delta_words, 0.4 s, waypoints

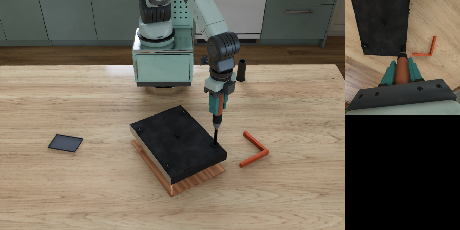R 139 766 950, 0 100 0, 72 0 70, 32. Camera 1033, -1 64 77, 100 1 0

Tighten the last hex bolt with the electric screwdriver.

R left 2 down 4 near 1 tipaway 0 close 32
